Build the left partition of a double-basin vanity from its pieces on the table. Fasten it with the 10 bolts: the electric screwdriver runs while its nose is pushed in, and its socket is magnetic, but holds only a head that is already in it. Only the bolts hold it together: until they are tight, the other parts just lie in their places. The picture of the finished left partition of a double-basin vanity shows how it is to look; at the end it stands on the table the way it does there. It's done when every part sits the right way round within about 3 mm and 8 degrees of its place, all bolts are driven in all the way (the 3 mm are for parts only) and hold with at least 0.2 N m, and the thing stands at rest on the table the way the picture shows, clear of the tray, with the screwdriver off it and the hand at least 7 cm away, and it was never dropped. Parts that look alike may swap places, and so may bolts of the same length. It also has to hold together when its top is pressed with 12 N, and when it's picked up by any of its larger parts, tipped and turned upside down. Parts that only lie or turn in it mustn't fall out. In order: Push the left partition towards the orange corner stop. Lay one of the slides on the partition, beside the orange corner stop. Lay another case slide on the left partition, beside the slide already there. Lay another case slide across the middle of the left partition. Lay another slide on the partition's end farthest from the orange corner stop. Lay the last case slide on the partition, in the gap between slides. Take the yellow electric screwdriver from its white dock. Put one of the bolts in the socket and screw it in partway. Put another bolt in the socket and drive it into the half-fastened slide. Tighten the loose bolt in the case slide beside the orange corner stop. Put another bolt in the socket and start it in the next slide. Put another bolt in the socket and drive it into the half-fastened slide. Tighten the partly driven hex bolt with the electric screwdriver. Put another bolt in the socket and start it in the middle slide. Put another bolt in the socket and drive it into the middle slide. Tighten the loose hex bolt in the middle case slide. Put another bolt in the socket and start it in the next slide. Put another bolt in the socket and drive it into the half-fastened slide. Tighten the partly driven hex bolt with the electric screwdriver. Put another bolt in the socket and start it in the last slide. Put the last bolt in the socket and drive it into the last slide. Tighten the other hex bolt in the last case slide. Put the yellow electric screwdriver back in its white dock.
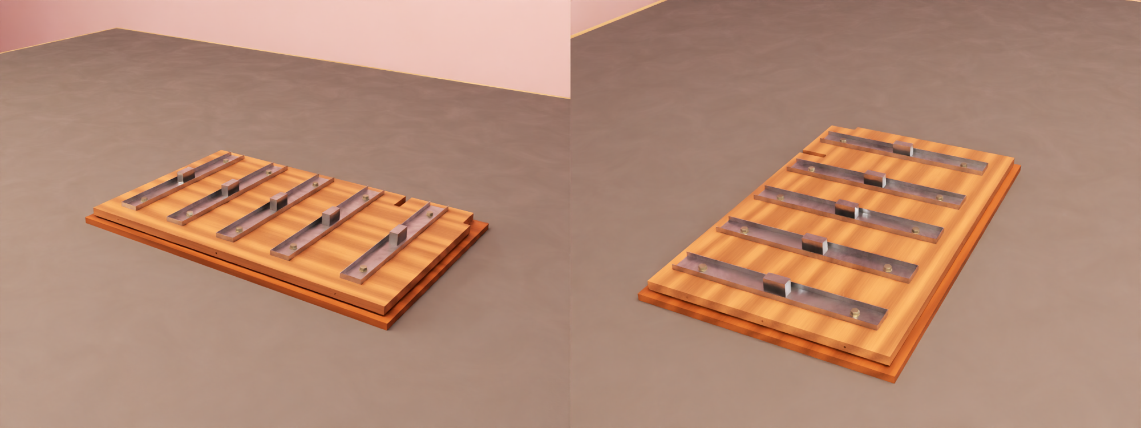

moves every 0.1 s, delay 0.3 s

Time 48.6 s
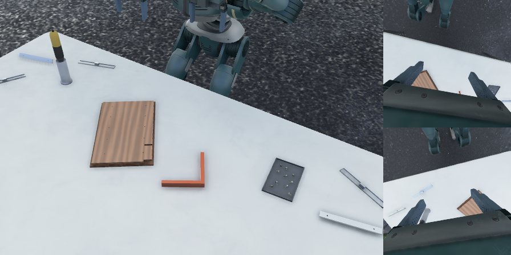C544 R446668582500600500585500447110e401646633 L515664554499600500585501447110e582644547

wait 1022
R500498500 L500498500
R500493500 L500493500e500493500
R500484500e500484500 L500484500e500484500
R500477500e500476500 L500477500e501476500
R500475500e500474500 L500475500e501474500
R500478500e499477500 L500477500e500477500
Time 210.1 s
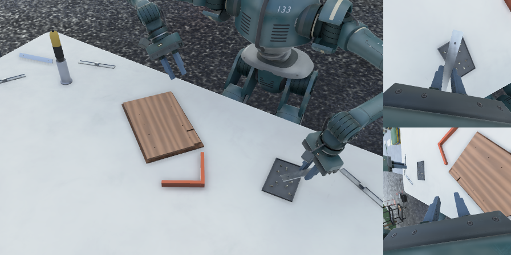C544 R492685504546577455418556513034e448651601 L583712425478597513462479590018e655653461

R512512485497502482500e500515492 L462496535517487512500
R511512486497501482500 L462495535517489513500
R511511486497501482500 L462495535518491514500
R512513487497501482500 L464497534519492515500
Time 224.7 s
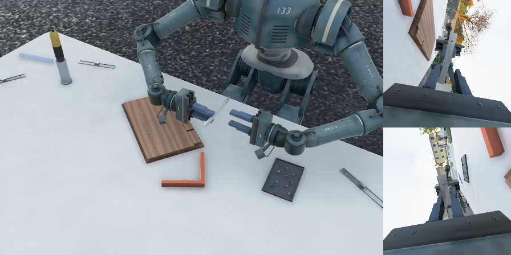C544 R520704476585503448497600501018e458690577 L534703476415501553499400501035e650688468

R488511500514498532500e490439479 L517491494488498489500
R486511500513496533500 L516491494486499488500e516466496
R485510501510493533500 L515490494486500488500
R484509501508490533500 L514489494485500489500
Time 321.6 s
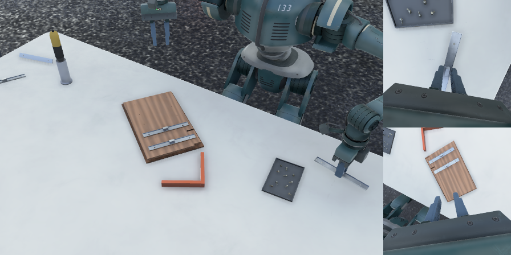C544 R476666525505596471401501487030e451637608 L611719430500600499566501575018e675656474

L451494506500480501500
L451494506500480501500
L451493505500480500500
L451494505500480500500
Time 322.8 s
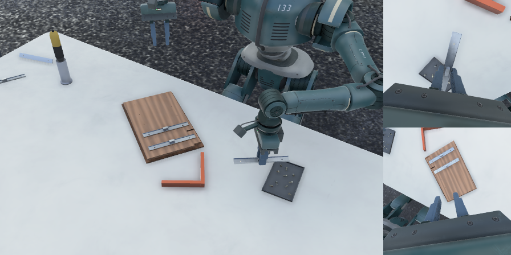C544 R476666525505596471401501487030e451637608 L553711437500600499491501600018e627659454

hold
hold
hold
hold
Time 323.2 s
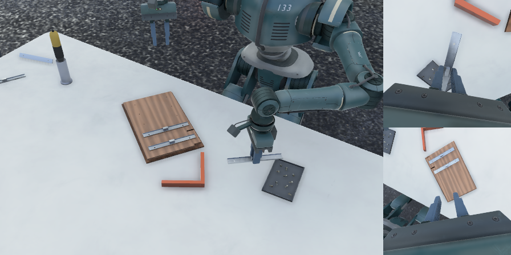C544 R476666525505596471401501487030e451637608 L550710437500600499486501599018e622659454

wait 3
B500499500
B499497501
B499494502
B498491503
B498488503
B497486504
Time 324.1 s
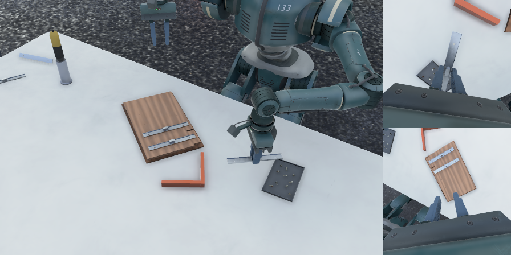C544 R476666525505596471401501487030e450637608 L550711437500600499486501599018e622659454

B496483505
B495481506
B495478506
B495476507
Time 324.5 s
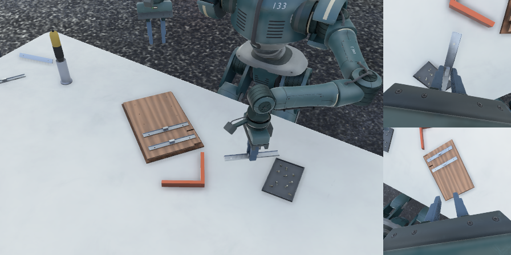C544 R472666527505596471401501486030e447637610 L547711441500600499485501599018e620659458

B495473508
B494471509
B494470509
B493468509
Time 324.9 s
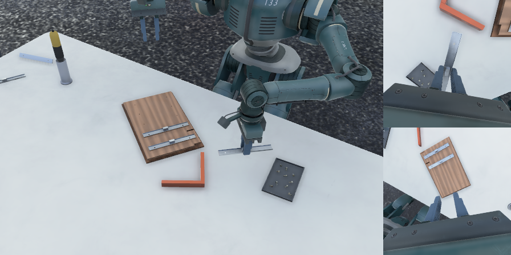C544 R467666532506596471401501484030e440637614 L543711447500600499484501599018e616659465

B493466510
B492464511
B492463511
B492462511
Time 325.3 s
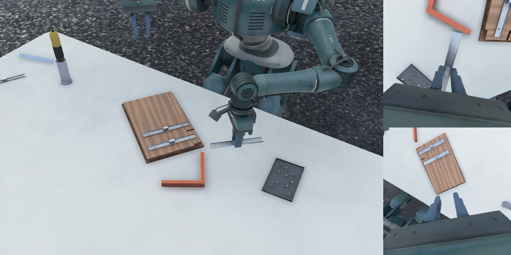C544 R458666538506596471402501481030e429637619 L537711455500600499481501598018e609659475

B492461511
B492460512
B492459512
B491458512
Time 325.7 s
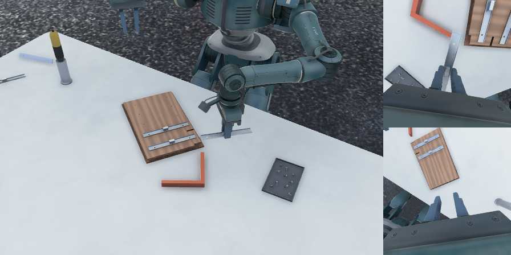C544 R448666545507596471402501478030e417637626 L529710465500600499478501597018e601659487

B491458512
B491458512
B492458513
B491459513
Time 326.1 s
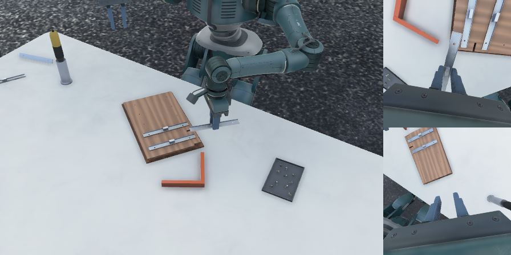C544 R436666553508596472403501475030e402637632 L520711475500600499474501597018e591659499

B491459512
B491460511
B492460511
B492461512
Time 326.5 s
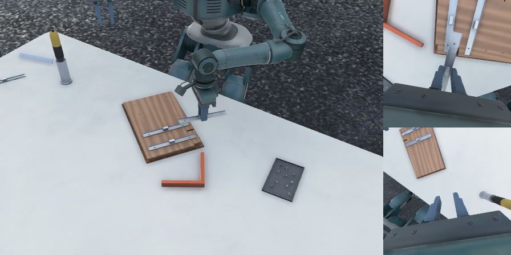C544 R424666560510596472404501471030e387637638 L511711485500600499471501596018e581659512

B493462511
B493464511
B493465510
B493467510
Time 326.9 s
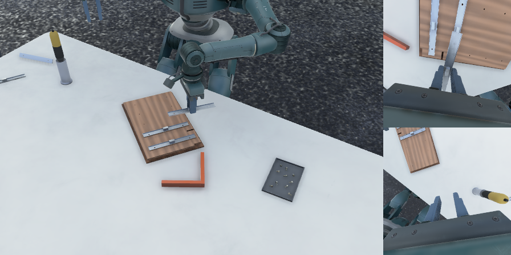C544 R412666566510596472405501468030e373637643 L502710495500600499468501595018e571659524

B493469509
B493471509
B494473508
B495475507
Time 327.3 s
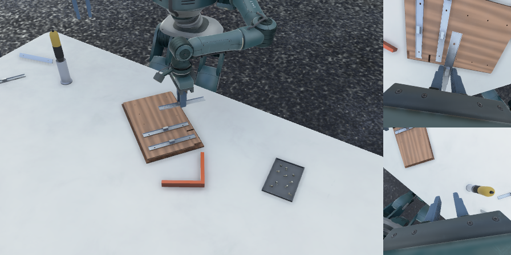C544 R402666572511596473406501465030e360637647 L493710502500600499465501594018e561659534

B495477506
B496479506
B496482506
B497485505
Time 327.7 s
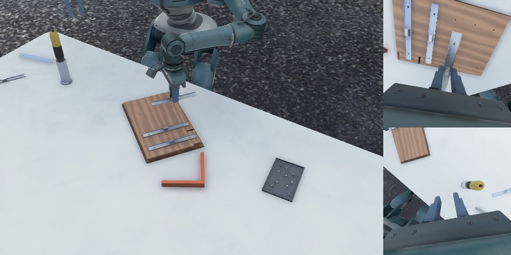C544 R394666575512596473407501463030e350637650 L487710508500600499463501593018e554659542

B497488504
B498490503
B498493502
B499495501
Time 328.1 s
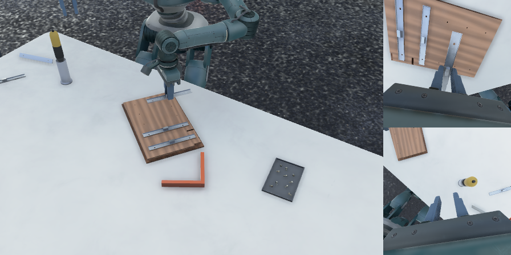C544 R389666578512596473408501462030e343637652 L482710512500600499461501592018e549659547

hold
hold
hold
hold
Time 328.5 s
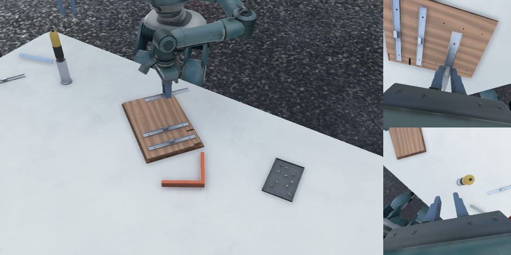C544 R387666579512596473408501461030e340637653 L481710514500600499461501592018e547659549

hold
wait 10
B502500500
B505499500
B508499500
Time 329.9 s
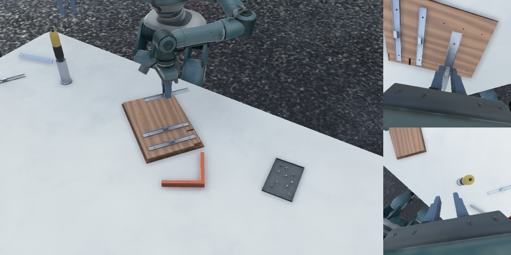C544 R387666579512596473408501461030e340637653 L481710514500600499461501592018e546659549

B510499499
B513499499
B514498499
B515498499
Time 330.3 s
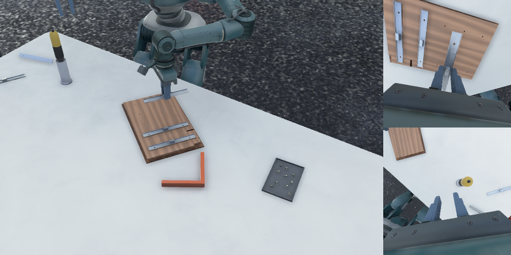C544 R386666577512596473408501461030e339637651 L480710511500600499461501592018e546659548

B514498499
B513498499
B511499500
B509499500
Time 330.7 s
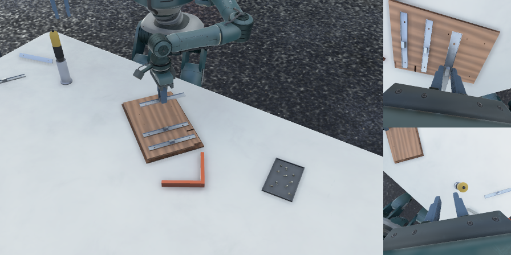C544 R383666572512596473408501461030e337637646 L477710506500600499461501592018e543659542

B507499500
hold
hold
hold
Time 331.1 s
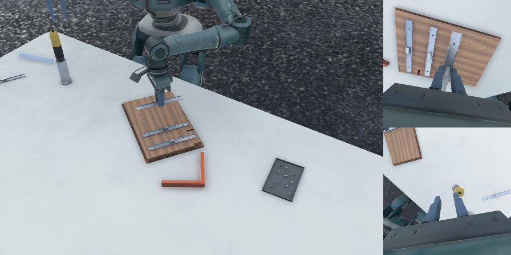C544 R381666567512596473408501461030e335637642 L475711502500600499461501592018e541659538

hold
hold
hold
hold
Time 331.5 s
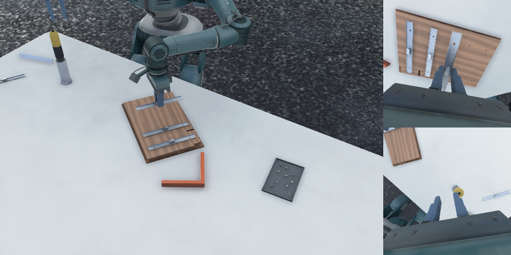C544 R381666567512596473408501462030e335637641 L475710502500600499461501592018e540659537

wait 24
L500503500
L501507500
L501515499
L501523498
L500528499
L500529499
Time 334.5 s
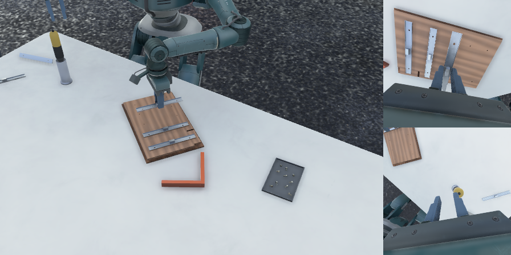C544 R381666567512596473408501462030e335637641 L475712501500600499461501592018e541659537

L500523499
L499515500
L499507500
hold
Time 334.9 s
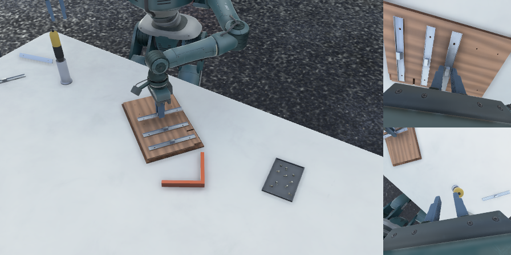C544 R381666567512596473408501462030e335637641 L475724501500600499461501592018e540664538

hold
hold
hold
hold
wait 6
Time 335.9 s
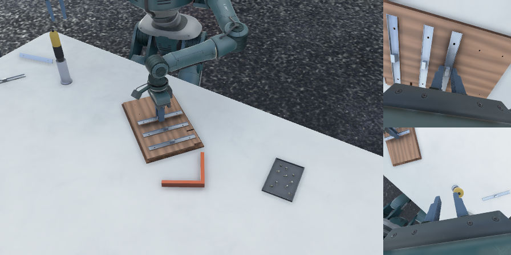C544 R381666567512596473408501462030e335637641 L475726501500600499461501592018e540666538

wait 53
L500501500
L500502501
L500503502
L500503503501501500500
L500504502
L500504501
L500504500
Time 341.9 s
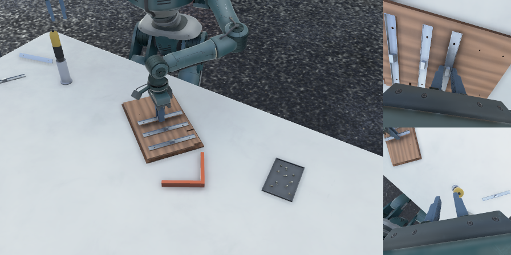C544 R381666567512596473408501462030e335637641 L475727501500600499462501592018e540666538

L499504500
L499505500
L500505500
L500500500
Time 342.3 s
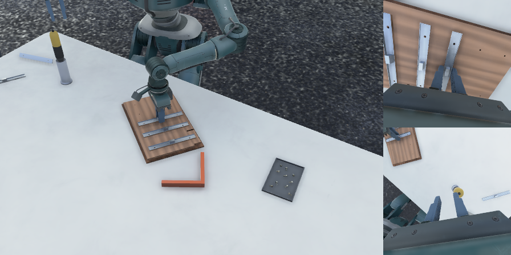C544 R381666567512596473408501462030e335637641 L475729502500600500462500593018e539667538

hold
hold
hold
hold
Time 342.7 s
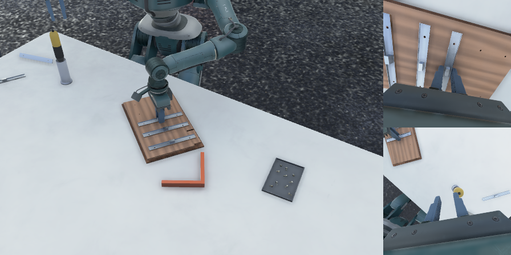C544 R381666567512596473408501462030e335637641 L475729502500600500462500593018e539667538

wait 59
L500500501500500500515
L500500501500500500512
hold
hold
hold
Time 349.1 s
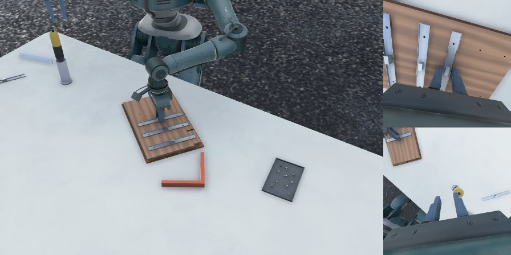C544 R381666567512596473408501462030e335637641 L474729502500600500462500593026e539667538

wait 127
R498500500500501500508 L500499500
R494501500501502500500 L500496500
R487501500502505499500 L500491500
R477501500503509498500 L501484501
R467501499504512497500 L504478504499499501500
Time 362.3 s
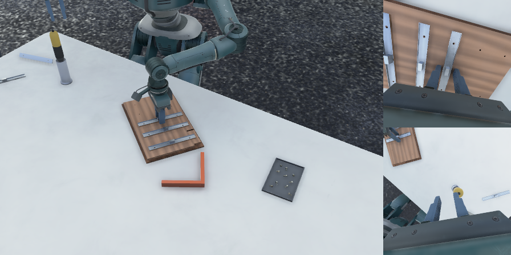C544 R380666567512596473407501462035e335637641 L475729502500600500462500593030e539667538

R458503498505515497500 L508474508498498502500
R453504497505518497500 L510473511498498503500
R451503497505519498500 L512472512498498503500
R451502498505519498500 L512471512498497503500
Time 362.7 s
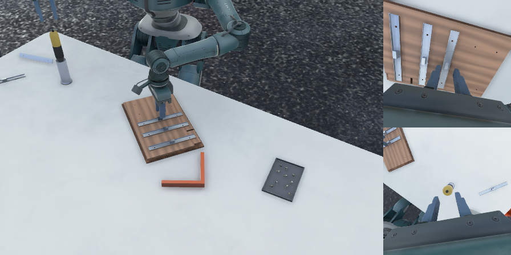C544 R370666567512596476403506475038e334639644 L476722503499600499461501592030e541664538

R450502498506519498500 L513472512498497504500
R451505498506519499500 L513473512498497504500
R454512498505520499500e500498497 L513473512499498504500
R459521499505521499500 L513472513499498503500
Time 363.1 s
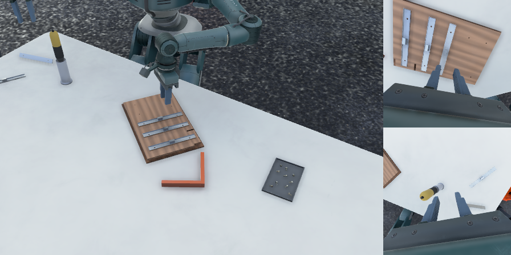C544 R349668566510598481401511503038e334641646 L480710508494600495458502591030e550660541

R465530500505521499500 L512472514498497504500
R472538500505520500500 L512473514498497504500
R477543500505520500500 L512472514498498504500
R481545500505520500500 L512472514498498503500
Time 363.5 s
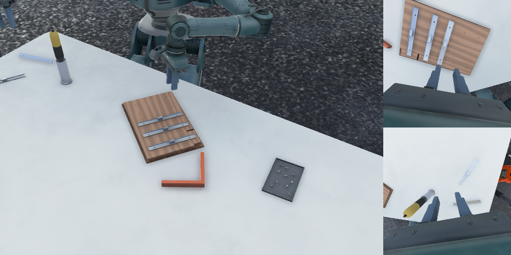C544 R331674565508599486406512532038e334641644 L486698513489599492455502589030e559656545

R482546499504519500500 L512473513499497504500
R482545498504519501500 L512473512499497504500
R481545498504519501500 L513472512499498504500
R481545498504519501500 L512472513498498504500
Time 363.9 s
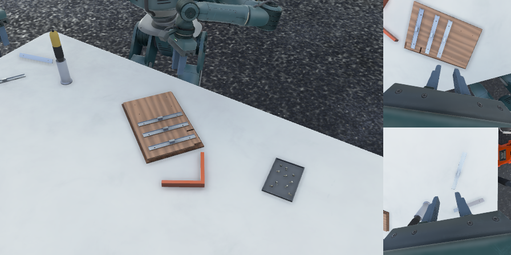C544 R322692566505600492419509559038e334644643 L491687519484598488451503587030e567652550

R482545499504519501500e501506485 L512473513498497504500
R484543500503517501500 L511476512499497503500
R487539500502513502500 L510479511499498503500
R491533500501508501500 L508483509499499502500
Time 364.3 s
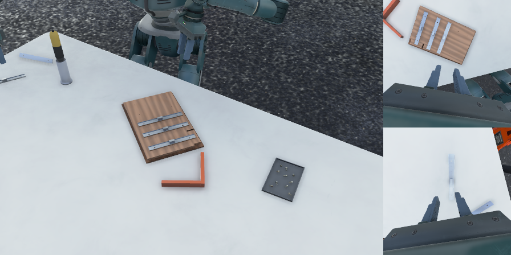C544 R314711565503600498438504579038e334648638 L496675525478596484448502585030e573649555

R496521499500504501500 L505487506499499502500
R499512500 L503493503
R500505500
hold
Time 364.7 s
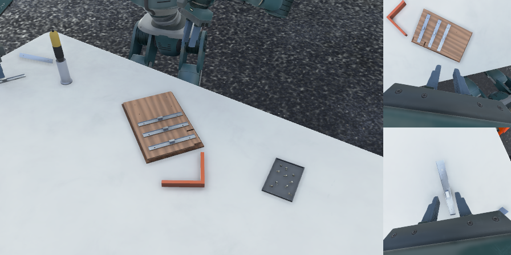C544 R309726565502600500452500588038e334651632 L500666529475595482445501584030e578646560

L500500500
hold
hold
hold
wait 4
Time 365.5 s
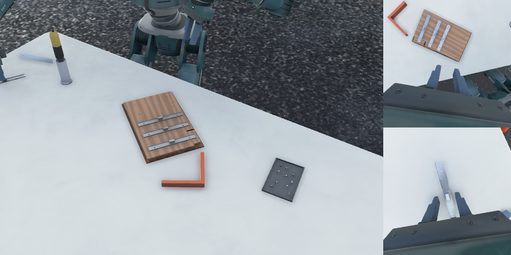C544 R309728565501600500453500588038e334653632 L500665529474595482445501584030e579645560

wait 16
R500501500
R501503500
R501505500
R501506501
R500506501
R500505500
R500505500
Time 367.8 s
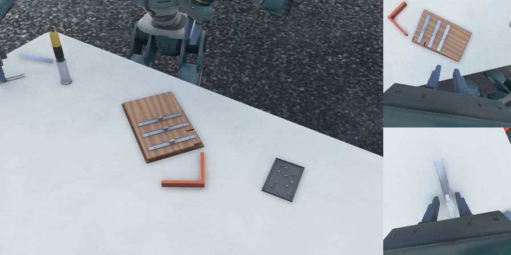C544 R309729565501600500453500588038e335653632 L500665529474595482445501584030e579645560

R500505500
R500505501
R501505500
R500505500
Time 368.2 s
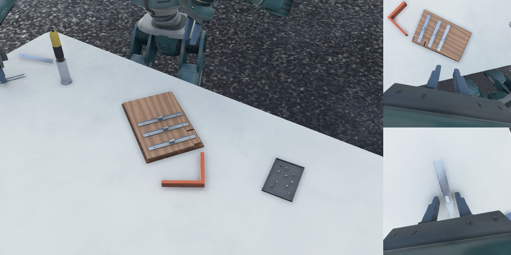C544 R310732565501600500453500588038e335654631 L500665529474595482445501584030e579645560

R500505499
hold
R500500500
hold
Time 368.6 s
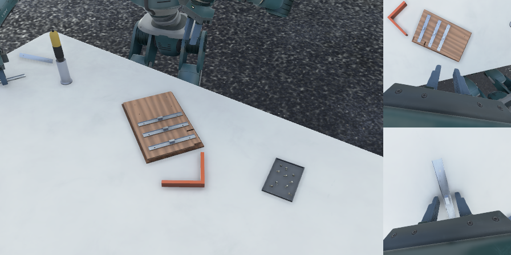C544 R310733565501600500453500588038e335654631 L500665530474595482445501584030e579645560

hold
hold
hold
hold
hold
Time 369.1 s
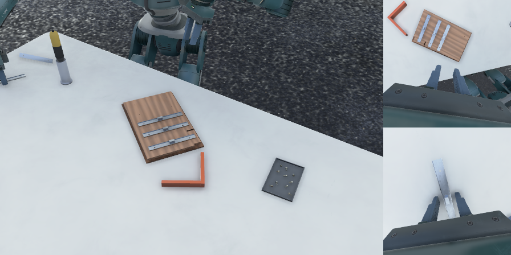C544 R310733565501600500453500588038e335654631 L500665529474595482445501584030e579645560

hold
hold
R500500500500500500496
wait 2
R500500500501500500496
hold
R500500500500499500496
hold
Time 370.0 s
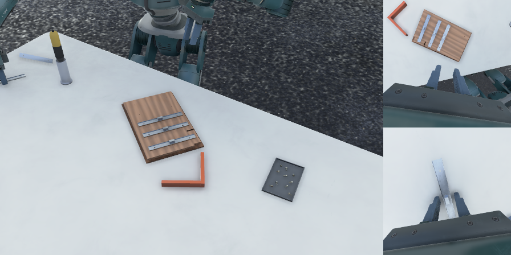C544 R310733565501600500453500588034e335654631 L500665529474595482445501584030e579645560

R500500500500500499496
hold
R500500499500500500496
R500500500
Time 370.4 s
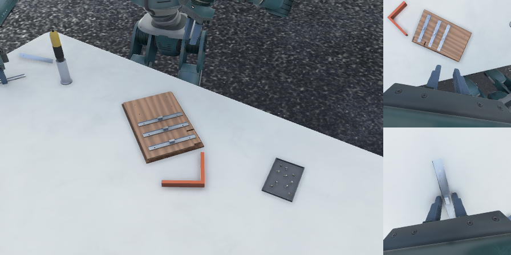C544 R310733565501600501452500588026e335654631 L500665530474595482445501584030e579645560

R500500500500500500496
hold
hold
hold
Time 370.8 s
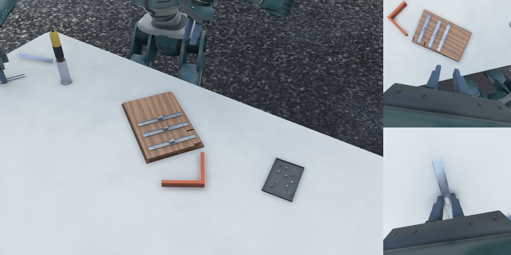C544 R310733565501600501452500588019e335655631 L500665530474595482445501584030e579645560

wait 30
R500498500 L501500500
R500493500 L502500499
R500485500 L506500498
R501475500500499500500 L511500496
R505468497500495500500 L515500495
R515467491500488500500 L519500494
